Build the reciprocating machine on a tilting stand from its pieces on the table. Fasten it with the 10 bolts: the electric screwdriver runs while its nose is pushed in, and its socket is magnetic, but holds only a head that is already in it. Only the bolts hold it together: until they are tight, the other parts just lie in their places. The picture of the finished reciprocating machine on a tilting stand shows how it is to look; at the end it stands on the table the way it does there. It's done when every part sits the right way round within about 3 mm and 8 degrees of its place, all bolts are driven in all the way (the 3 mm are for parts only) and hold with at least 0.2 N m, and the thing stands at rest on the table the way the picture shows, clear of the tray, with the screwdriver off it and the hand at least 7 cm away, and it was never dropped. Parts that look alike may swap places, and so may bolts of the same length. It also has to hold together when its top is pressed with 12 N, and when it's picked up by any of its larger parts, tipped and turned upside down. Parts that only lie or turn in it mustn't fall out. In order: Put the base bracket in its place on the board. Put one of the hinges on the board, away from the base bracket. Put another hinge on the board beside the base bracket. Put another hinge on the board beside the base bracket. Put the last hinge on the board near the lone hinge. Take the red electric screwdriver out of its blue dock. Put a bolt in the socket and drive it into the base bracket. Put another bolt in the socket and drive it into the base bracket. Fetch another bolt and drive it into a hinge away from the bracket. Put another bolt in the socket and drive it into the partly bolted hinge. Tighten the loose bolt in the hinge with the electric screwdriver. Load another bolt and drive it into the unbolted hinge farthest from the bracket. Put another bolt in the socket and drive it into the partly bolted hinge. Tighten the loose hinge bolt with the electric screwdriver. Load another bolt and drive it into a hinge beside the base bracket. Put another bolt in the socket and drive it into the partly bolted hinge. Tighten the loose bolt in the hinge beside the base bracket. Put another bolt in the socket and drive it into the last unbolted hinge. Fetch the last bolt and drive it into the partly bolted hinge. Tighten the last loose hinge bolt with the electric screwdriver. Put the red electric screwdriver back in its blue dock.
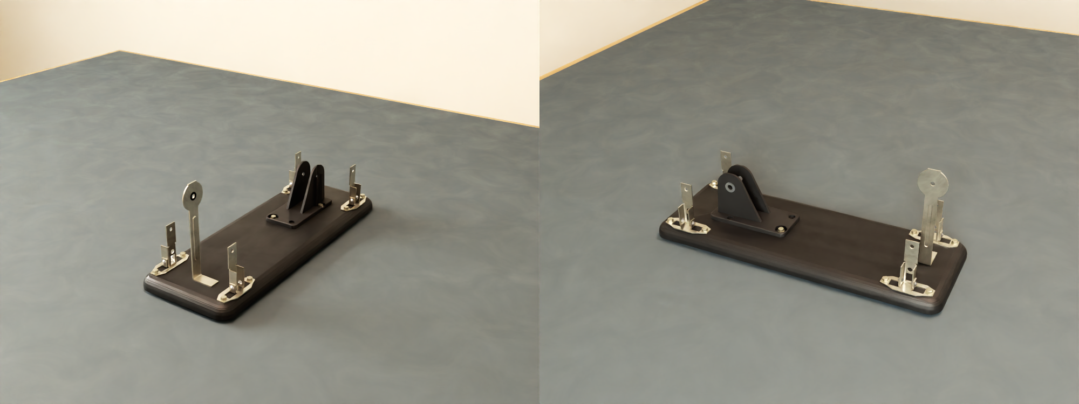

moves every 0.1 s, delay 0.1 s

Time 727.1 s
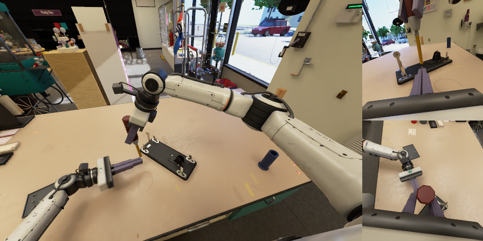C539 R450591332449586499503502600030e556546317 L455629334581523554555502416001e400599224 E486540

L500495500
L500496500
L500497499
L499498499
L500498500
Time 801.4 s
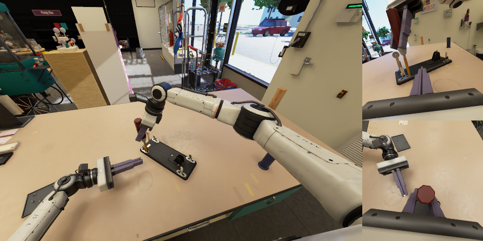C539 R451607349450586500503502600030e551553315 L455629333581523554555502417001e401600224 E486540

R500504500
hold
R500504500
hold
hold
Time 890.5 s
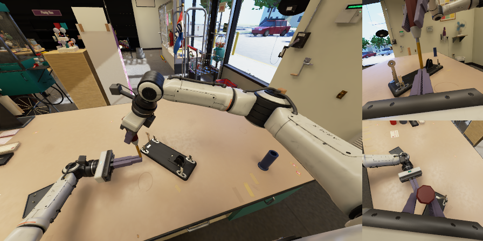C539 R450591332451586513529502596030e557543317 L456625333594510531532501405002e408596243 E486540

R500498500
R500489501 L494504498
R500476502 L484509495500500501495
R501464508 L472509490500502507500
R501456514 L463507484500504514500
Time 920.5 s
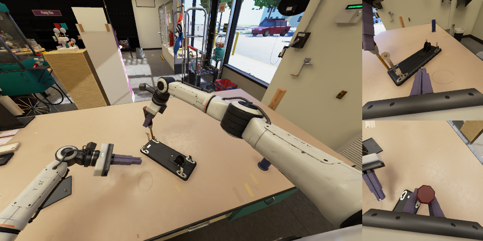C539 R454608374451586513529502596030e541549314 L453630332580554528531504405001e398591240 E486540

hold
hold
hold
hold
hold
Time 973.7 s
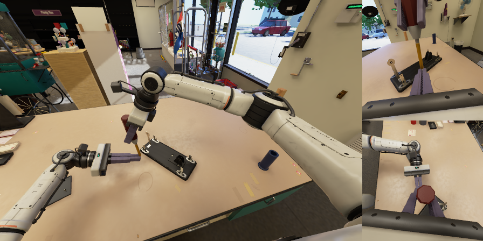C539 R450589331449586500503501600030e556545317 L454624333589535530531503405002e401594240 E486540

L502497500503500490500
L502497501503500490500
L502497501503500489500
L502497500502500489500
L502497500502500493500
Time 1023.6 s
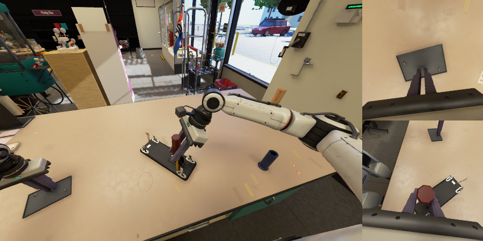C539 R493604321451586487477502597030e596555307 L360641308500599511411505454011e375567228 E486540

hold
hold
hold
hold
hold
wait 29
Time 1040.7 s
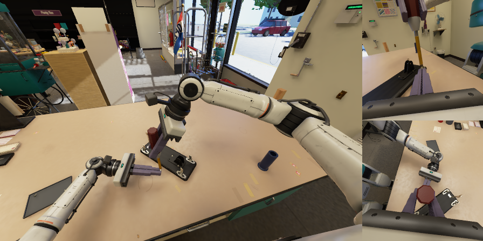C539 R475591316451586487477502597030e580550314 L480629319597524506505502400002e412599243 E486540

L500495500
L500496500
hold
L500498500
L501498500
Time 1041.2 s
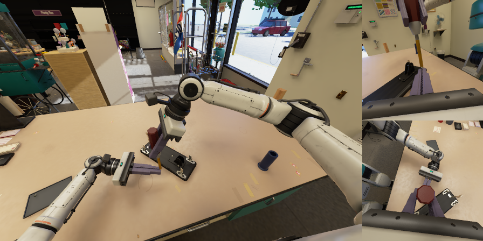C539 R475591316451586487477502597030e580550314 L480628319597523506506502400002e411599243 E486540

L501498500
L500497500
L499495500
L500494500
L501493500
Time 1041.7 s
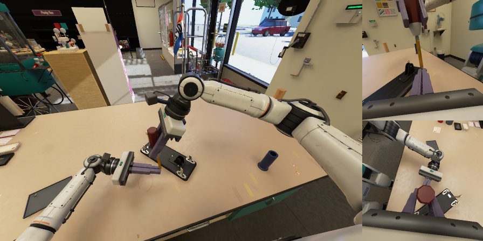C539 R475591316451586487477502597030e580550314 L480626319597524506506501400002e410598242 E486540

L501493500
L500493500
L500493500501500497500
L501495500501500494500
L502497500500500493500
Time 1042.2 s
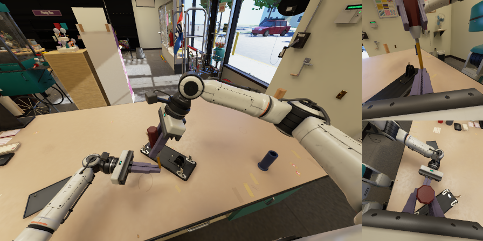C539 R475590316451586486477502597030e580549314 L480624319597523506506502400002e410598242 E486540

L502497500500500493500
L501497500500500493500
L501498500500500493500
L501498500500500495500
L501498500500500497508
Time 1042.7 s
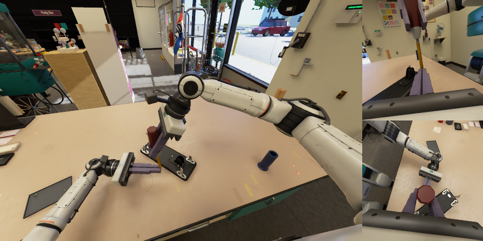C539 R475590316451586486477502597030e579549314 L481624319599512506506501400002e413599243 E486540

L501499500
L501500500
L500501500
L500502500
L500502500
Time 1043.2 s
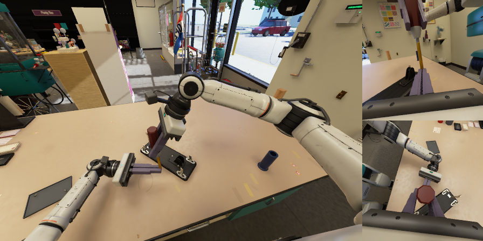C539 R475590316451586487477502597030e580549314 L481624319599510506506501400002e414600244 E486540

hold
hold
hold
hold
hold
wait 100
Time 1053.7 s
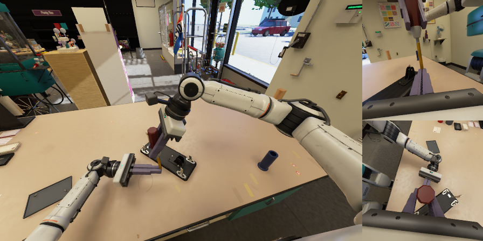C539 R475591316451586487477502597030e580550314 L481625319599510506506501400002e414600244 E486540

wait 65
L500499500500500500514
hold
hold
hold
hold
hold
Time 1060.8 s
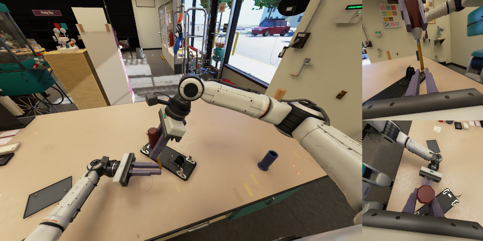C539 R475592316451586486477502597030e580550314 L481625319599510506506502400016e414600244 E486540

R501495500 L497503499
R505486500 L487508499499500500500e497502500
R514483499 L477512498495499503495
R530492498e529496492 L469510497485496509500
R543503497 L464506496475494514500
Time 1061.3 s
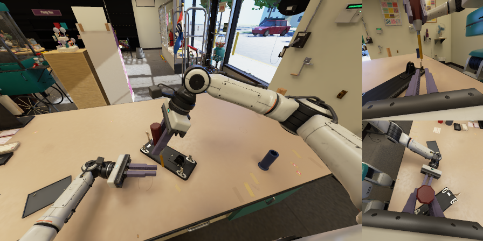C539 R478586316451586487477502597030e582547314 L476627319599512506507498400016e412599244 E486540

R548508497 L462505495471493516505
R543511499 L462503495471492516500
R528520500 L462503494471490516500
R513527500 L461502494472488516500
R504526500 L460501496472486516500
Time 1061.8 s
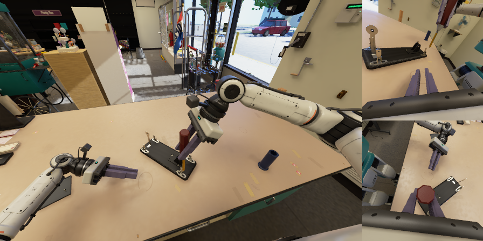C539 R500594315451586487477502597030e603550304 L451630314588547506532450420011e395590237 E486540

R501521500e503505496 L460501496473485516500
R500515500 L461501496475483516500
R500509500 L461502495476481516500
L460502494477479516500
L460501494478478516500
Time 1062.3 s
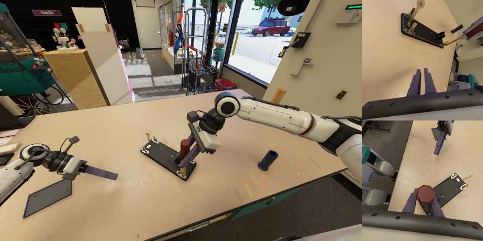C539 R501604315451586487477502597030e604554302 L429631310568573502570436467011e384579234 E486540

L461500495480477516500e489486496
L461499495482476516500
L459499495483474516500
L458499494485473516500
L458499493487472516500
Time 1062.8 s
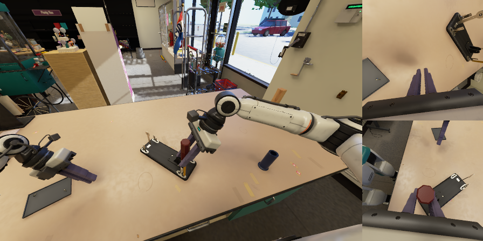C539 R501604315451586487477502597030e604554302 L409629307545589499587456520011e377569231 E486540

L458499493489471516500
L458498495491471517500
L459499495492471517500
L461498495494472516500
L466500494495475514500
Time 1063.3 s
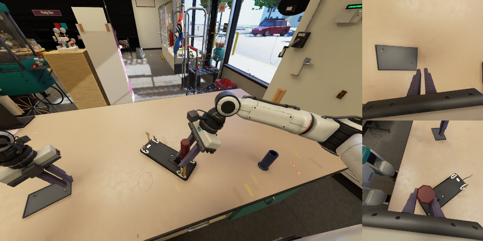C539 R501604315451586487477502597030e604554302 L384628303514599497565494576011e374563228 E486540

L476509495497482510500
L486516497498490506500
L494517498
L499512500500499501500
L500506500
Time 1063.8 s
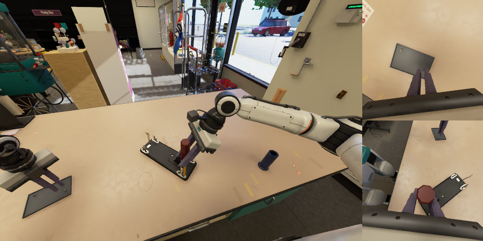C539 R501604315451586487477502597030e604554302 L375634301502600494546505589011e374564228 E486540

hold
hold
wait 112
L500500500500500500503
R501501500 L500500500500507500500
R502503499 L501500500499517500500
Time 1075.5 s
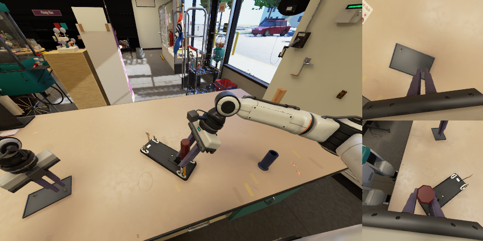C539 R501604315451586487477502597030e604554302 L375635301501600494546505589011e374564228 E486540

R502503499 L501500499499526500500
R501502499 L501500498499533500495
R500501499 L500500498499535500500
R500501500 L500500499499536500500
L500501498499537500504
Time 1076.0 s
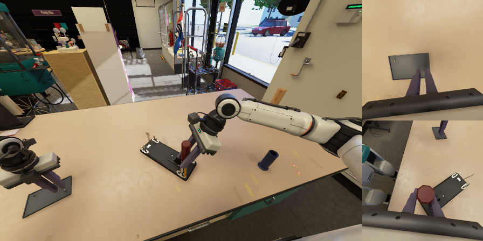C539 R501605315451586487477502597030e605555302 L374635300498600492580506560014e374563229 E486540

L501500497499536500500
L501500497499536500500
L501500498498536500500
R501500499 L501500498498534499500
L501500498499531499500
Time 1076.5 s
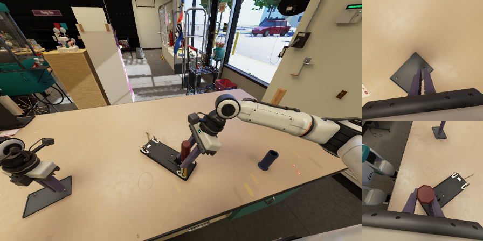C539 R501606315451586487477502597030e605555301 L373635300492599494600507494008e373561229 E486540

R501499499 L500500498499526500500
L500499499499521500500
R501499500 L500500499499516499500
L500500499499511499500
R501500500 L500500499499506500500
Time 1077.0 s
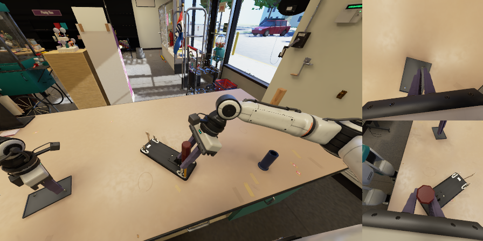C539 R501606314451586487477502597030e606555301 L372635300490599496582505444008e373560228 E486540

R501500501
hold
R501500501
hold
R500501500
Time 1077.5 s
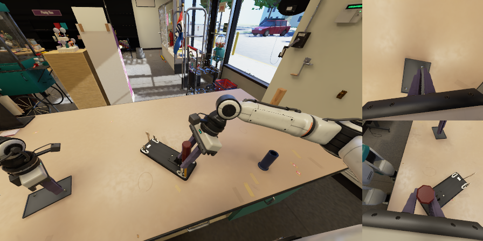C539 R502606315451586487477502597030e606555301 L372635300490599495579505439008e373560229 E486540

hold
R500501500
hold
hold
hold
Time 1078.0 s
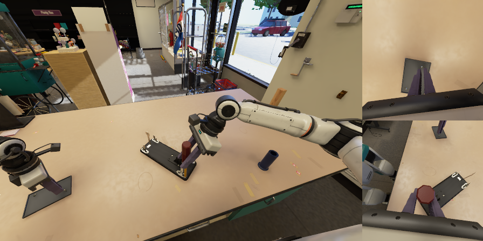C539 R502607315451586487477502597030e606555301 L372635300490599495579505439008e373560229 E486540

hold
hold
hold
hold
hold
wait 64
